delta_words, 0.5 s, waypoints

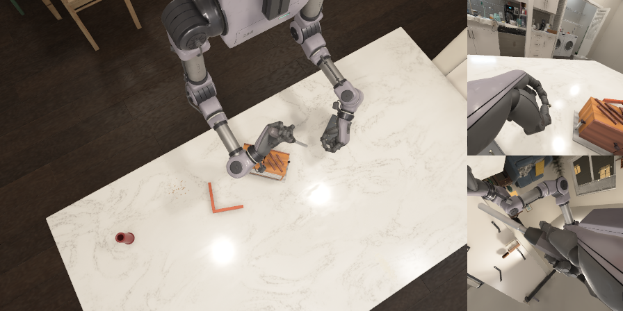R 201 942 351, 86 -49 -12, 11 -4 99, 0, tips 63 97 79, 21 37 79, 5 30 64, -10 30 63, -28 42 73. L 359 1221 406, -66 68 -31, -41 2 91, 0, tips 16 -41 108, 21 -52 109, 5 -44 68, -12 -41 60, -27 -39 55. Base. Camera 1358, 0 96 29, 100 0 0

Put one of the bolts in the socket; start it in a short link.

R right 0 tipaway 0t502498502i500499496m500501496r500501497l500500499 L left 43 up 49 near 61 tipnear 8 ccw 2 tipleft 19t501497499i500504498m500500500r500500500l500500500
